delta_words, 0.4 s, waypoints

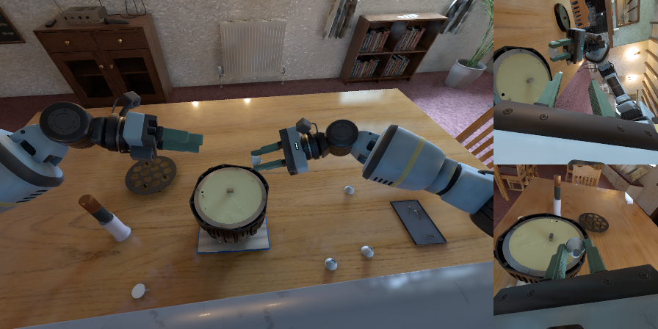R 28 409 370, -93 36 -1, -15 -36 92, 31. L -107 300 319, 94 32 13, 34 -83 -44, 46. Base. Camera 628, 0 75 66, 100 0 0

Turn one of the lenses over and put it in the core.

R left 60 up 70 near 30 tipaway 3 ccw 5 tipleft 26 close 31 L right 12 up 4 away 2 tipaway 1 cw 1 tipright 3 B500500500
